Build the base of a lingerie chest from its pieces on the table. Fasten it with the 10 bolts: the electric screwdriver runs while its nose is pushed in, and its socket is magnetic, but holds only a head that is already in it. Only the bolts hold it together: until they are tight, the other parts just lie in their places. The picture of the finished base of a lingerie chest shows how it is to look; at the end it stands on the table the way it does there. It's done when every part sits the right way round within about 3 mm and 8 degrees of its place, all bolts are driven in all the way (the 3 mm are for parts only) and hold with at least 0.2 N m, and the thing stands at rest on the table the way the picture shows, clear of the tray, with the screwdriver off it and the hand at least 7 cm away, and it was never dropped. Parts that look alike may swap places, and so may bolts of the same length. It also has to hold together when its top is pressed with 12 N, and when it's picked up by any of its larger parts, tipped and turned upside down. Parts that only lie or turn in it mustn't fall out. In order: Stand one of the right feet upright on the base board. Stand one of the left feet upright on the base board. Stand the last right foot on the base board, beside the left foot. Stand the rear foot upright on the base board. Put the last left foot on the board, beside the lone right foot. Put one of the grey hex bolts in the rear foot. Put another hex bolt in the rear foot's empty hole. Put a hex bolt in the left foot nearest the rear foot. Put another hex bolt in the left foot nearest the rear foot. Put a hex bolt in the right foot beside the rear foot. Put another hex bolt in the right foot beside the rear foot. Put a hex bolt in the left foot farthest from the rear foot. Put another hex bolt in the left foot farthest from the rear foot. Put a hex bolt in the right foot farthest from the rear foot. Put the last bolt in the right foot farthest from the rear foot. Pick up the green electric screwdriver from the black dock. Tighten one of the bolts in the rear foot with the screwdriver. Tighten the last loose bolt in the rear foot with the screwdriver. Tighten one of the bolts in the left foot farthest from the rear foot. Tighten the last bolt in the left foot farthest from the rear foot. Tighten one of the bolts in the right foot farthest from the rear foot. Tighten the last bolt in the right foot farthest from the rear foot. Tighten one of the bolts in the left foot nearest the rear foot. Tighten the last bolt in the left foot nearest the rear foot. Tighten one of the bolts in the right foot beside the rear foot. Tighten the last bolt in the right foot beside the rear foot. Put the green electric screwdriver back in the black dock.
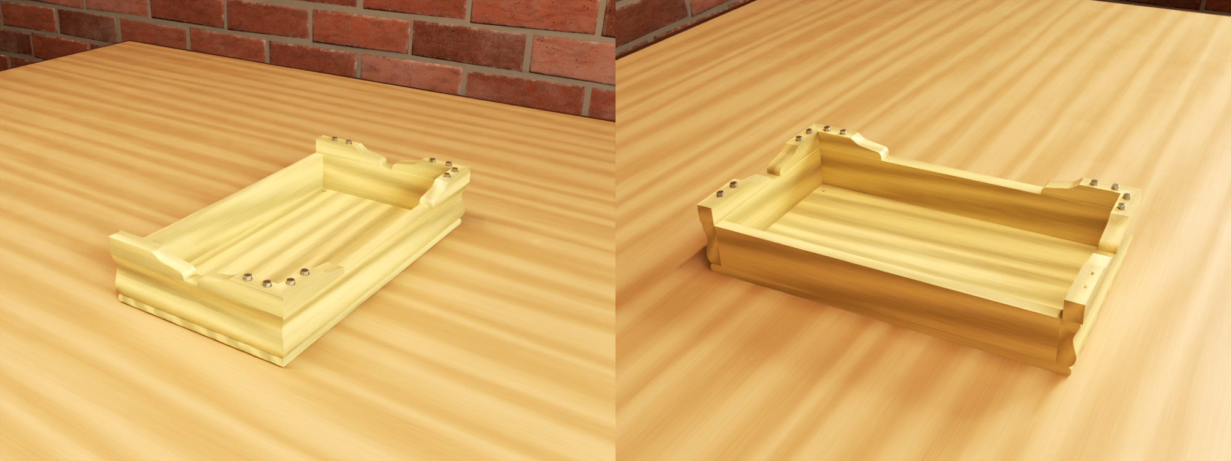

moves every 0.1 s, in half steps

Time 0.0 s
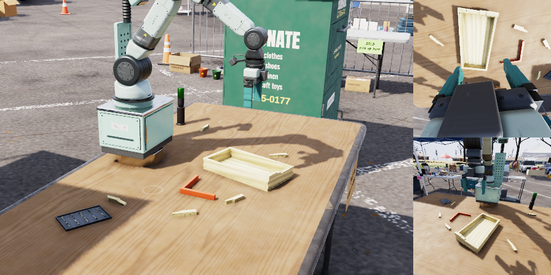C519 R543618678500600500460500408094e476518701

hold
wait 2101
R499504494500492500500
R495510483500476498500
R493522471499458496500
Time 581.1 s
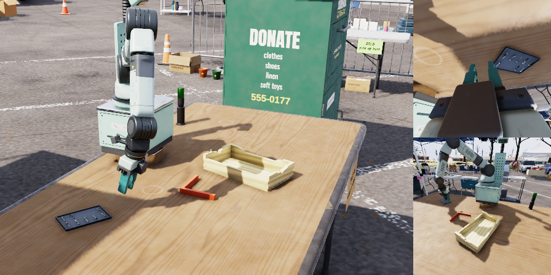C519 R434674610475596513454500411028e446546642

R425516447487544480500
R426516451485544480500
R424520453483542482500
R426528455483540484500
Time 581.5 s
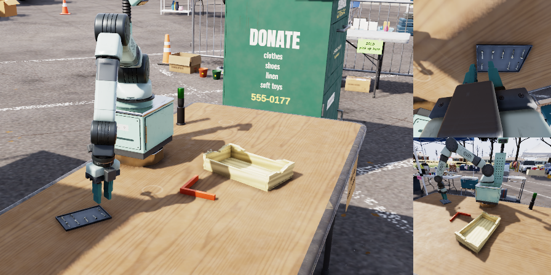C519 R417678599493599508428500431028e424550638

R438534465486534488500
R456534478491524491500
R474522490493512497500
hold
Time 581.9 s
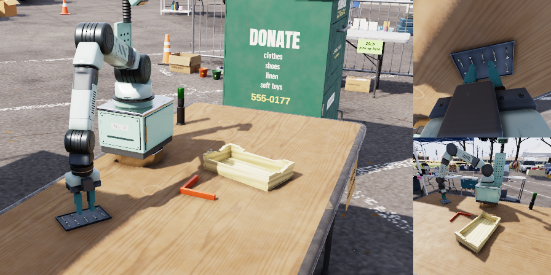C519 R407684594500600501416500446028e413556636

hold
hold
R500500500
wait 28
R500502500500500500483
R500506498
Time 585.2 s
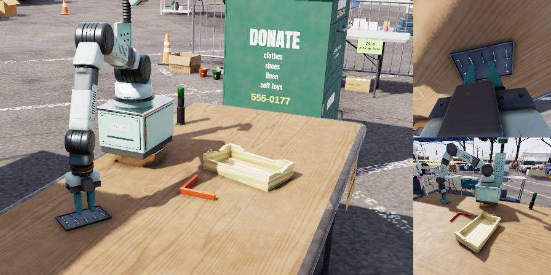C519 R407684594500600500416500445028e413556636

R498508498
R498510498
R498512498
R498512500
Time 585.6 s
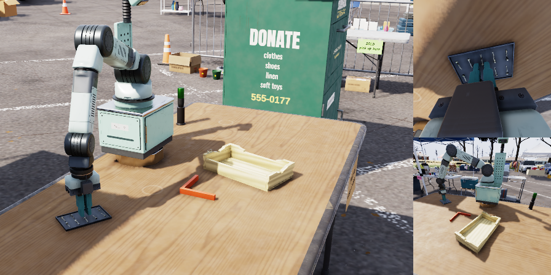C519 R406687593500600500416500445011e413558635

R498512500
R498512500
R498512500
R500512500
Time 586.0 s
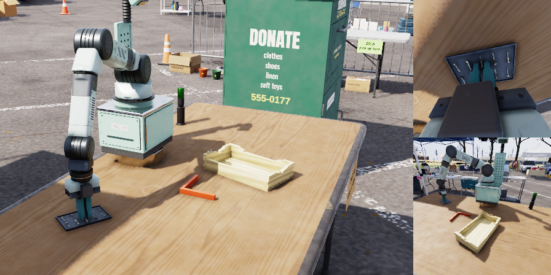C519 R406689594500600500416500445011e412560635

R500510498
R500508498
R500500500
hold
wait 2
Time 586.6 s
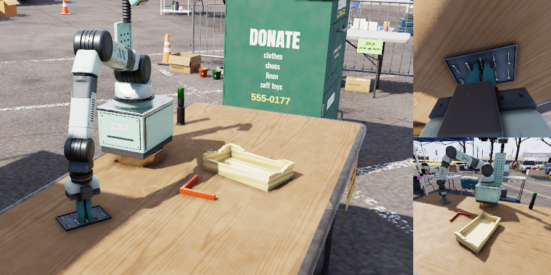C519 R406690593500600500416500445011e412561634

hold
hold
hold
hold
R500500500500500500489
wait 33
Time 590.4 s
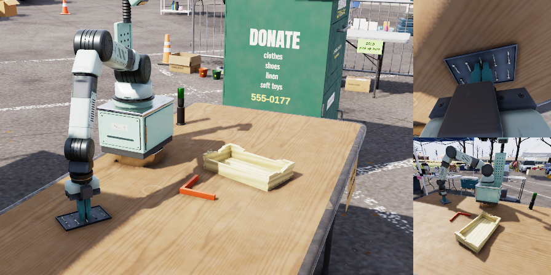C519 R406690593500600500416500445006e412561634

R502490500
R504462501502498500500
R512434502504494501500
R527416506505488503500
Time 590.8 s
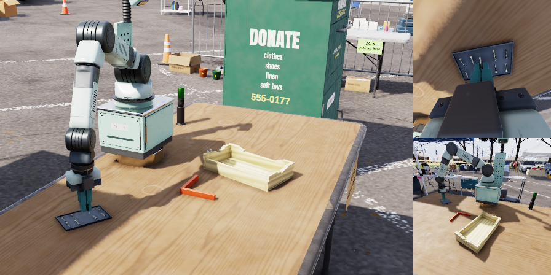C519 R408680594499600502418500443006e414555637

R544414511509484505500
R559418517511478508500
R570426522512474510500
R575436527512472512500
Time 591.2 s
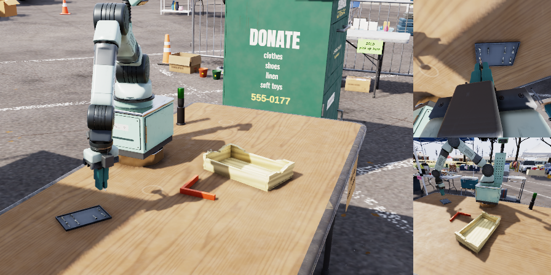C519 R421663598492599508429500429006e425542643

R580446532514468514500
R584456536513466516500
R584464536511466517500
R583470538511466517500
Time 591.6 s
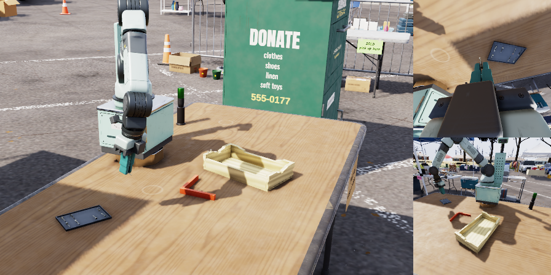C519 R440653605477596513449500414006e441535649

R585474542511466519500
R586482544509466519500
R584488546507466519500
R585490552507464519500
